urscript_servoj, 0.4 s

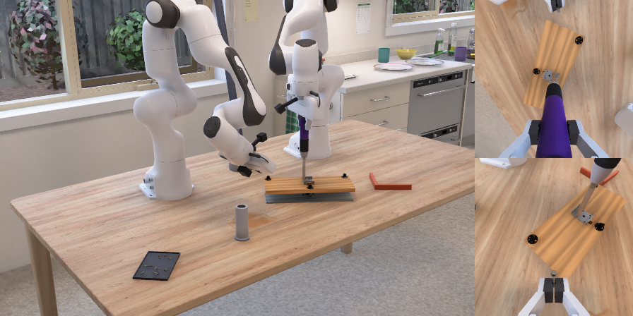R joints 13 -5 9 165 87 44 24, 336 -163 123, -6 72 -69, 99 13 5, 2. L joints 11 -7 37 136 6 50 -61, 381 -3 265, -1 0 -100, -97 26 1, 30. Camera 1762 -1279 768, -77 55 -31, 59 81 -2
servoj([0.2263, -0.0875, 0.1589, 2.8841, 1.5226, 0.7729, 0.4188]) # right
rq_move(249) # right
servoj([0.1968, -0.1261, 0.6420, 2.3724, 0.1064, 0.8720, -1.0652]) # left
rq_move(158) # left

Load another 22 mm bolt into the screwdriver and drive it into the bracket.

servoj([0.2890, 0.1268, 0.2161, 2.8057, 1.8030, 0.7735, 0.2666]) # right
rq_move(254) # right
servoj([0.1979, -0.1264, 0.6432, 2.3818, 0.1057, 0.8605, -1.0636]) # left
rq_move(255) # left
